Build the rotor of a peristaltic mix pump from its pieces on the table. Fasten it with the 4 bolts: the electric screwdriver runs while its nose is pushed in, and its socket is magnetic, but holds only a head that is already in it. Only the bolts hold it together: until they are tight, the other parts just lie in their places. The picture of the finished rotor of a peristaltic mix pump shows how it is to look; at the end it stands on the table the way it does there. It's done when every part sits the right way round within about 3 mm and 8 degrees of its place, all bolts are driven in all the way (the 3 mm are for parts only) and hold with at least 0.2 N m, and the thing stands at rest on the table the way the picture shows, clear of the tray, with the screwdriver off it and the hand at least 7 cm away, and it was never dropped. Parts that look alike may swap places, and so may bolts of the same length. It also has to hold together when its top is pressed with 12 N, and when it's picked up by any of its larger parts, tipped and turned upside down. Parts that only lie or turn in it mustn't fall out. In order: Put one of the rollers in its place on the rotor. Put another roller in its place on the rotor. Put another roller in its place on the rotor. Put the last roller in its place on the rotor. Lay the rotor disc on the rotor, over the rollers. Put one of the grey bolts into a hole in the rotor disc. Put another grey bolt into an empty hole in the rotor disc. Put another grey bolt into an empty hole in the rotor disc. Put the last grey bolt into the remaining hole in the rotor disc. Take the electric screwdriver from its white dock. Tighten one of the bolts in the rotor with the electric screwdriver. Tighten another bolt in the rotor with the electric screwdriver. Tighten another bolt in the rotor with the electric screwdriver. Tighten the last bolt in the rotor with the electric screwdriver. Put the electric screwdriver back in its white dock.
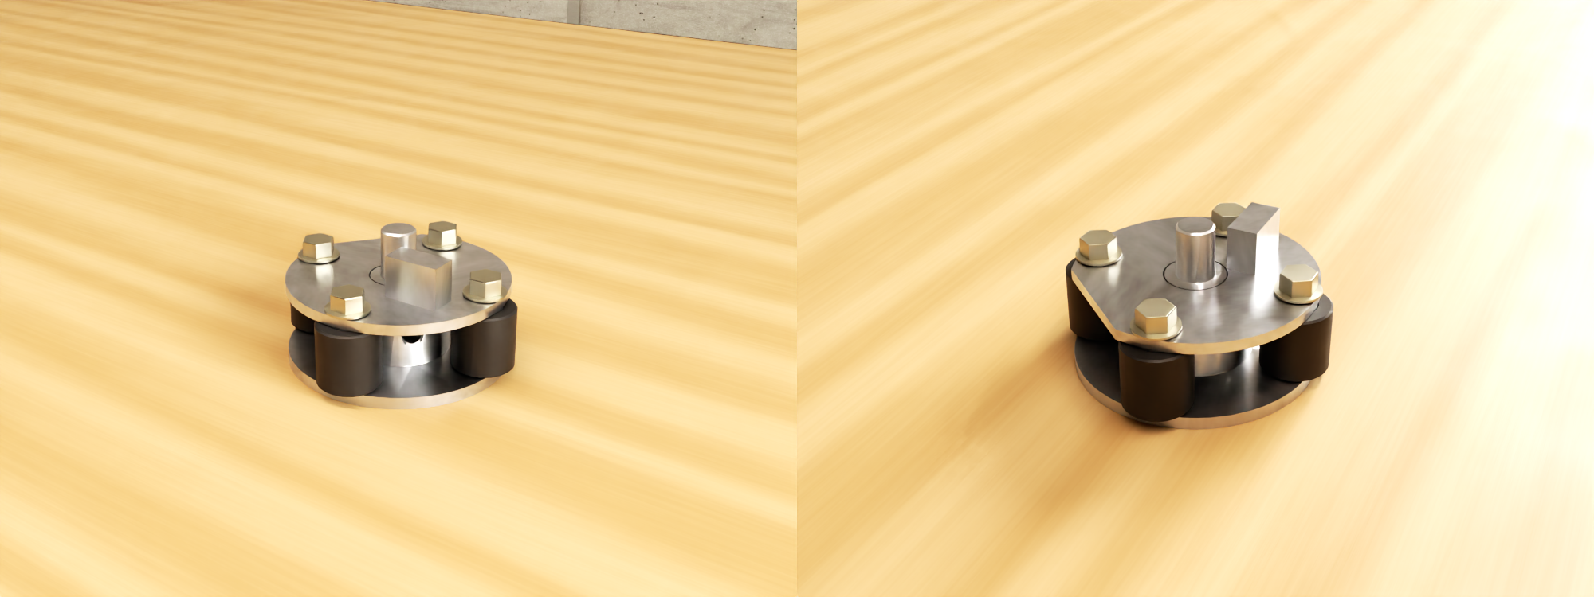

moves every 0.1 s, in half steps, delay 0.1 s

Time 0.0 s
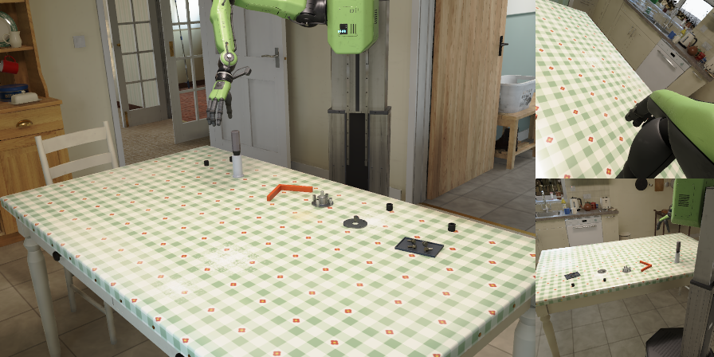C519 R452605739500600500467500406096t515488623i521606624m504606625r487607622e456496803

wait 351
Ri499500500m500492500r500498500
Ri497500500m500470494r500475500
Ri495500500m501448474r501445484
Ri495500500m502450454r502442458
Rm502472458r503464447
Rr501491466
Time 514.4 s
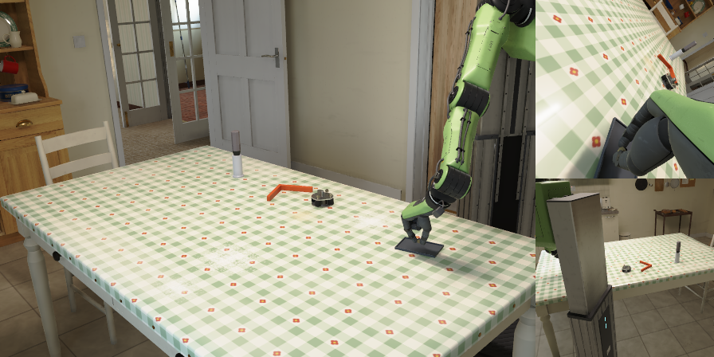C519 R591661586519596519424502565000t516536624i516558626m507543568r490542560e630575616

R462502502498464496500
R463500501498464496500
R463498504500464497500
R466498504500464500500
R469498506500462500500
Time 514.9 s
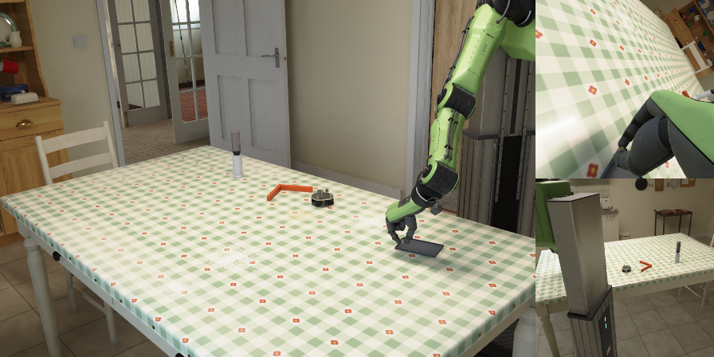C519 R580661587515596525407506535000t516536624i516558626m507543568r490542560e625578625

R470498505501464501500
R472496504501464501500
R475494503501464501500
R476494505503464503500
R476494505503464503500
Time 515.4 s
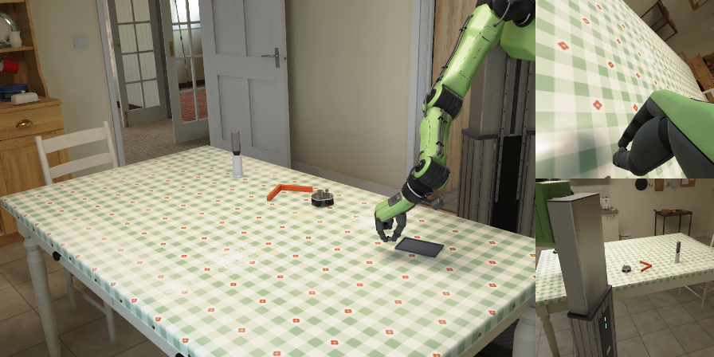C519 R572660588503595530400504498000t516536624i516558626m507543568r490542560e618581638

R476494505502464504500
R480492506502464504500
R482492505504464504500
R482490505504466504500
R486492503503472506500
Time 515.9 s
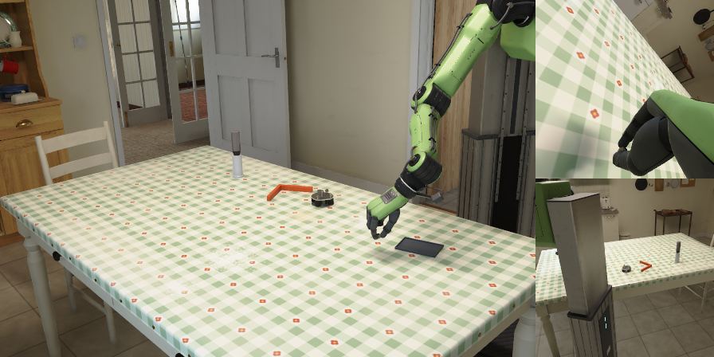C519 R565658590489594532406501465000t516536624i516558626m507543568r490542560e613580648

R492494503502480504500
R496496502501488501500
hold
hold
R500500500
hold
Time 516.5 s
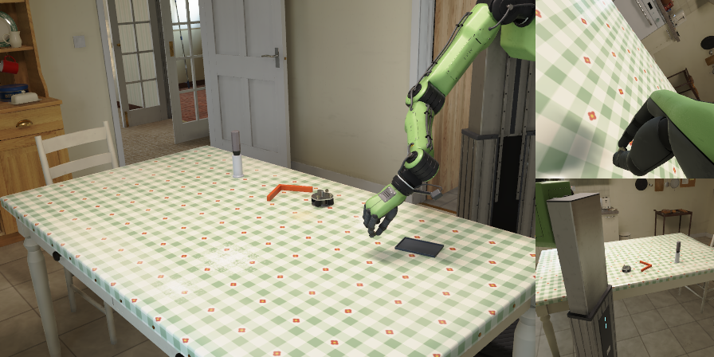C519 R564657590484593532410500455000t516536624i516558626m507543568r490542560e611579651

hold
B499500497
R493502510501502501500 B494500485
R478504532502506504500 B487500467
R463508559499512507500 B481501451
R461510570499514507500 B477501441
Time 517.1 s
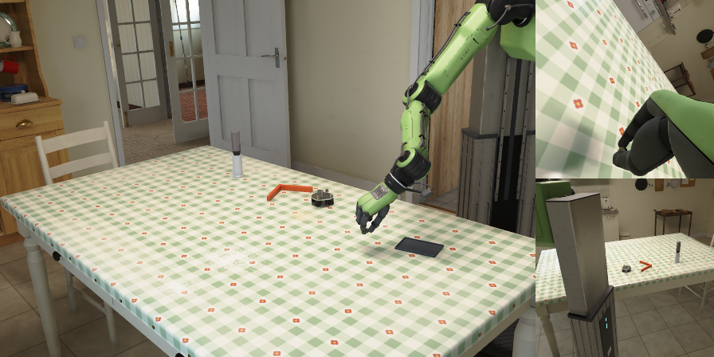C519 R557657602485593534408499461000t516536624i516558626m507543568r490542560e608579659

R472508559500510506500 B476501439
R489502529 B478501445
R503496497 B483501457
R513492463500496497500 B490500475
R521490434498490493500
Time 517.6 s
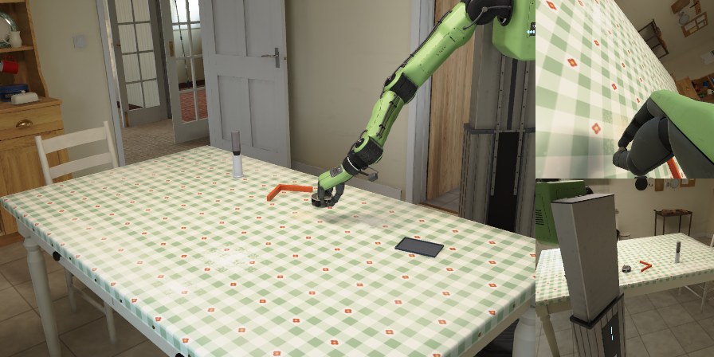C519 R538659657491592537401495488000t516536624i516558626m507543568r490542560e603578696

R524490426498486493500
R518492440500488494500
R512494470500494497500
R505496491499498499500
hold
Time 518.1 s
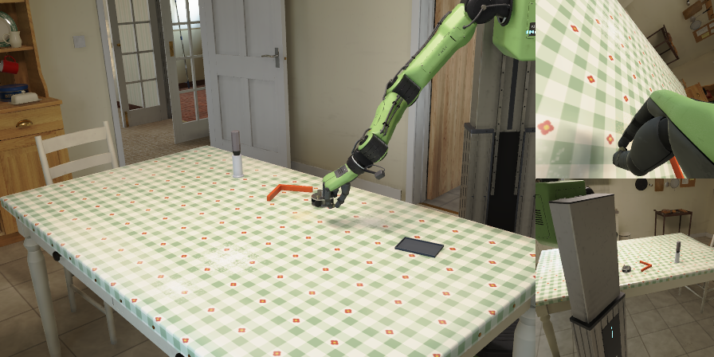C519 R542657646493593536402500481000t516536624i516558626m507543568r490542560e604579692

hold
hold
hold
hold
hold
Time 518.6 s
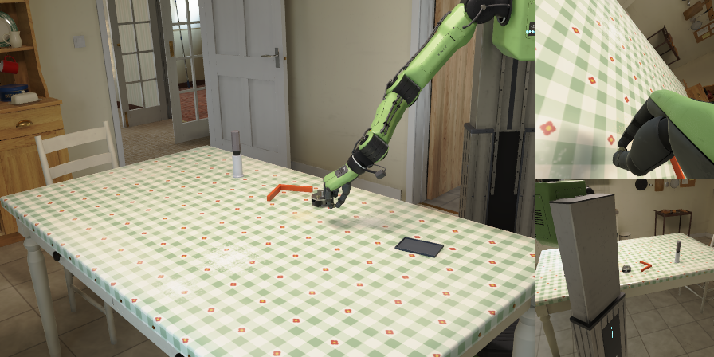C519 R542657645493593535402500480000t516536624i516558626m507543568r490542560e604579692

hold
R500502500
R500512500497500500500
R501522501493500499500
R501526501490500499500
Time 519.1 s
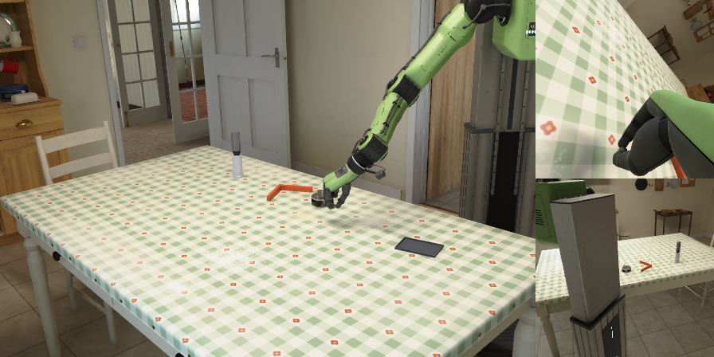C519 R542659646493594534402500480000t516536624i516558626m507543568r490542560e605580691

R500526503490500499500
R500526503493500499500
R500524500493500499500
R500522500490498499500
R501520501t501504499i500496499
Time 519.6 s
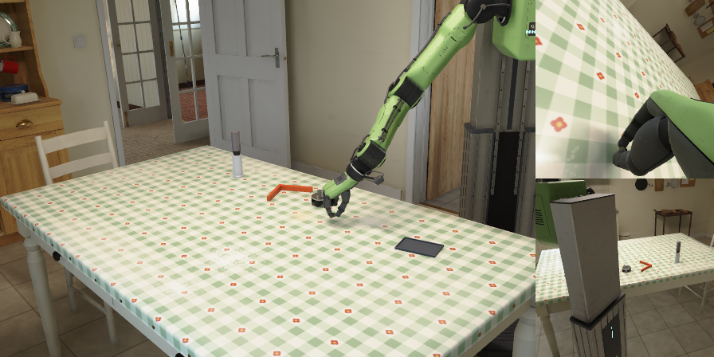C519 R542666646495596526402500480000t516536624i516558626m507543568r490542560e606581691

R500512503496500499500t500501500i500499500
Rt500499500i500501500
R500500500t500498500i500502500
Rt500497500i500503500
Rt500496500i500504500
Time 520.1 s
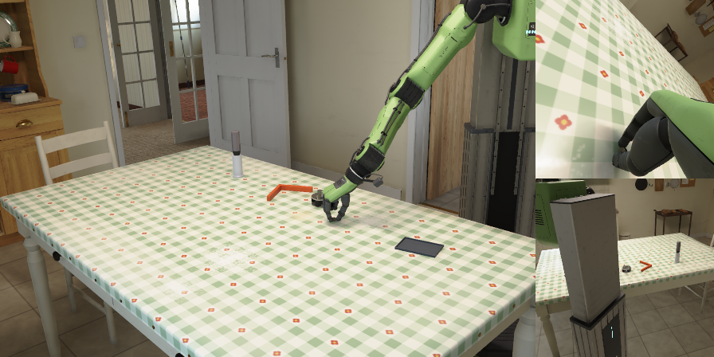C519 R542668646495597523402500480001t516535625i516559626m507543568r490542560e607582690

Rm500500502r500499502
Ri499502500m500499503r500499504
Rm500499504r500499504
Rr500500503
Rm500500502r500500502
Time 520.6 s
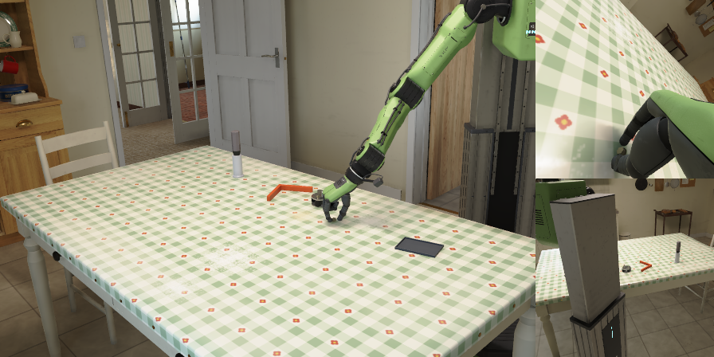C519 R542668646495597523402500480007t516531625i515563626m507543571r490540564e607582690

Rm499501502
hold
hold
Rm500500501
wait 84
R500488500504500501500
R500474497509500503500t500499500i500501500
R500454492514498502500
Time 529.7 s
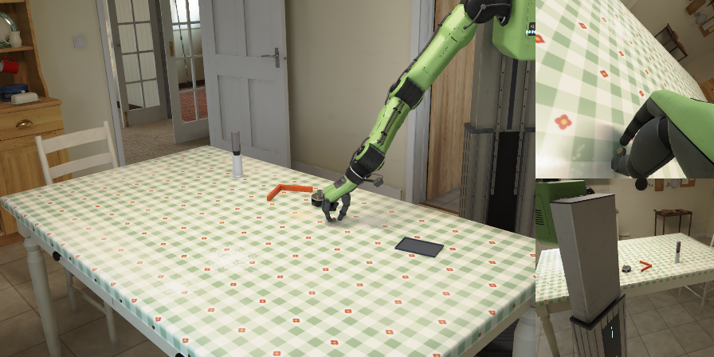C519 R542666646495597525402500480007t516531625i515563626m506543574r490540566e606581691

R503440489518496504500
R504424482520494505500t500499500
R507414479523492505500
R508408477523490505500
R509408479520490505500
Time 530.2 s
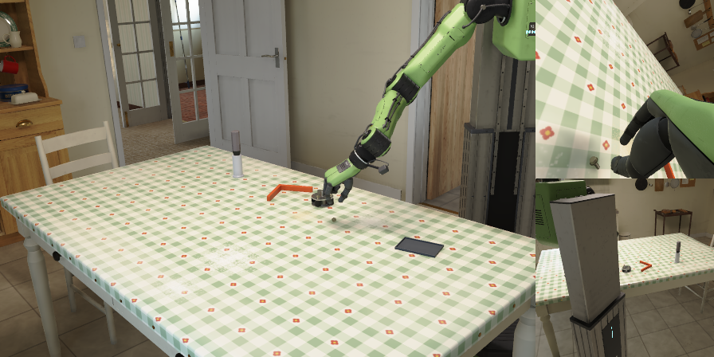C519 R543649643490591539403500476009t515530625i515564626m506543574r490540566e603578692

R511410483518490504500
R514414486518492504500
R512430490514494502500
R508452494509496503500
R503474497504498501500
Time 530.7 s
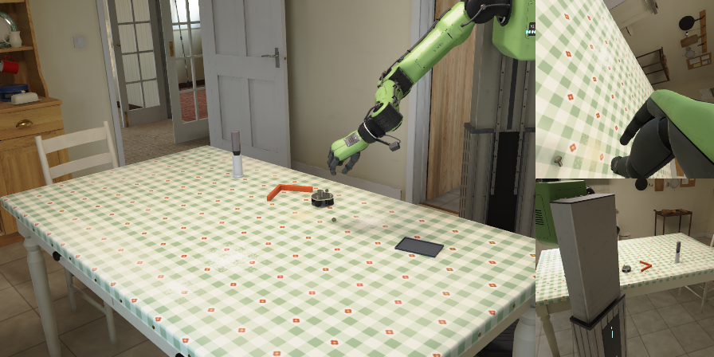C519 R546626639482583552405500467009t515529625i515564626m506543574r490540566e598573692

R501490499503498500500
hold
hold
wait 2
R501504501
R501514501e500514500
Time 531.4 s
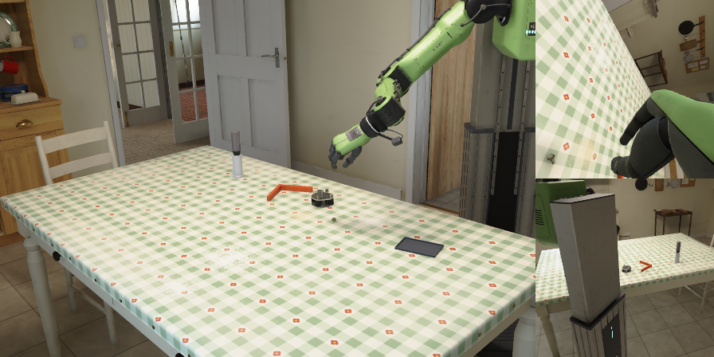C519 R546623638481582554406500466009t515529625i515564626m506543574r490540566e597572692

R500528500e500528500
R499540499e499542499
R500550497e499552499
R501558499e499562499
R501562499e499568499
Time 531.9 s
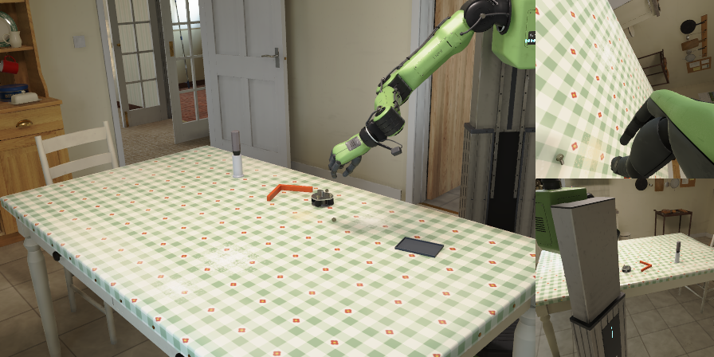C519 R546633639481582554406501466009t515529625i515564626m506543574r490540566e597583692

R501564499e497574500
R501562499e494576500
R500554500e493574502
R501544499e490568502
R500530497e490556502
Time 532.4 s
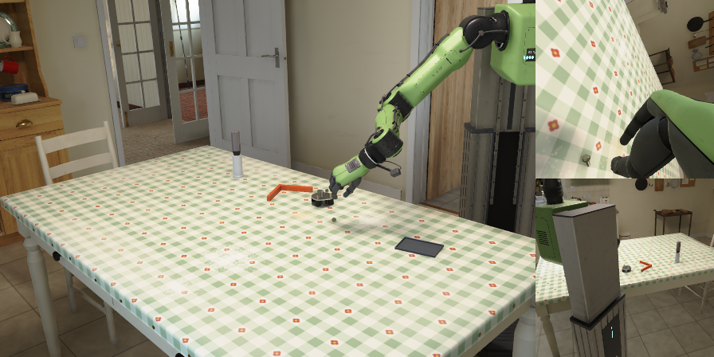C519 R546648639483583553406502466009t515529625i515564626m506543574r490540566e598594692

R500514497e490540502
hold
hold
hold
hold
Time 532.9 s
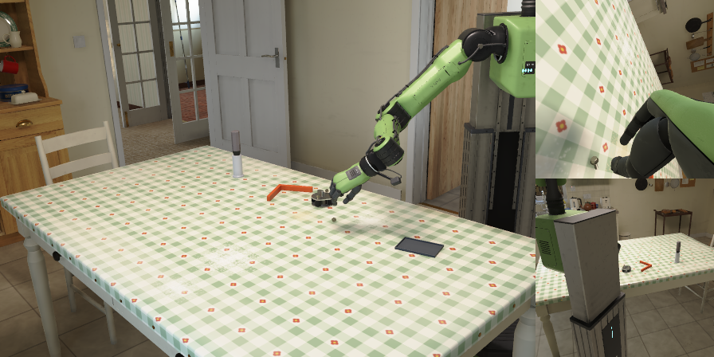C519 R546652638481582554406500466009t515529625i515564626m506543574r490540566e597601692

R501502501
hold
hold
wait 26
R499506504500502500500
R493520513500506500500
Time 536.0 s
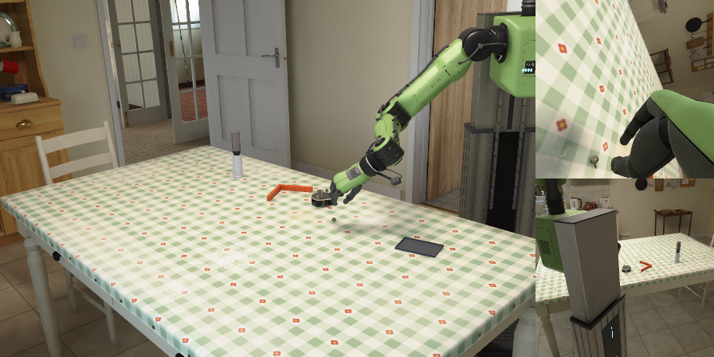C519 R546652639481582554406501466009t515529625i515564626m506543574r490540566e597601692

R488536522497512500500
R482546527497516500500
R482546527496514499500
R488538519494510500500
R493530513
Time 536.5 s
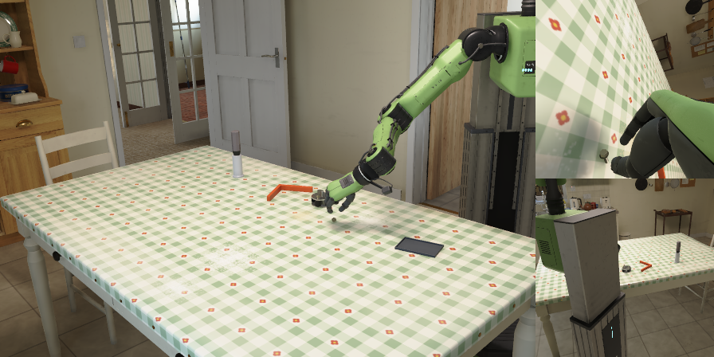C519 R543661644487583554403501476009t515529625i515564626m506543574r490540566e598603692

R497524509497502500500
R500522503494502500500
R500520500
R500514500497500500500
hold
